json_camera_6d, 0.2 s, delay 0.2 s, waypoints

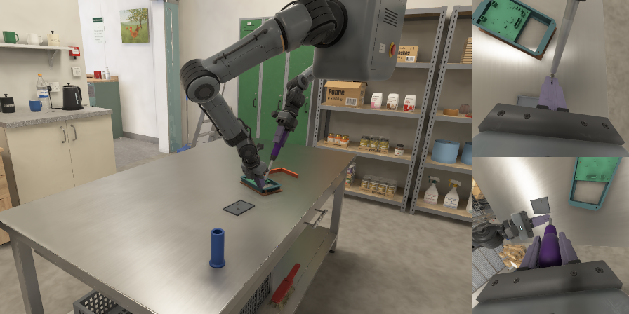R 184 -64 1297, -37 92 -16, 54 35 77, 34. L 104 112 1254, 32 71 63, 76 21 -62, 2. Base. Camera 561, 3 -96 -29
{"right": {"position": [0.184, -0.064, 1.297], "rotation": [-0.760, -0.200, 0.619, 0.536, 0.345, 0.770], "gripper": 0.034}, "left": {"position": [0.104, 0.112, 1.254], "rotation": [0.568, -0.675, 0.471, 0.759, 0.209, -0.617], "gripper": 0.002}, "base": [0.000, 0.000, 0.000]}

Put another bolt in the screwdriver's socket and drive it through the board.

{"right": {"position": [0.184, -0.065, 1.298], "rotation": [-0.758, -0.199, 0.621, 0.538, 0.347, 0.768], "gripper": 0.024}, "left": {"position": [0.107, 0.104, 1.256], "rotation": [0.559, -0.697, 0.449, 0.759, 0.212, -0.615], "gripper": 0.000}, "base": [0.000, 0.000, 0.001]}
